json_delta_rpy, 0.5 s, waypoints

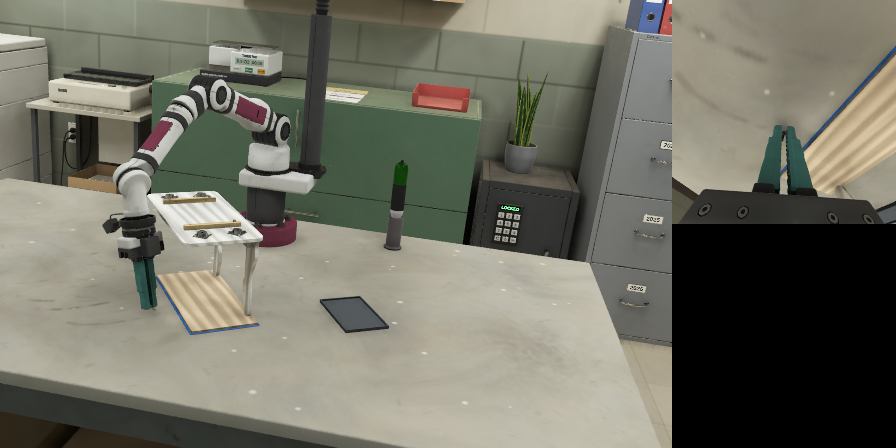R 526 -87 23, 10 19 -98, -88 47 0, 6. Camera 1778 473 669, -94 -15 -32, -19 98 9

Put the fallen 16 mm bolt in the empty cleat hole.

{"arm": {"position": {"x": 3.8, "y": -38.8, "z": 18.6}, "rotation": {"roll": 2.2, "pitch": -1.0, "yaw": 2.3}, "grip": 0.00}}
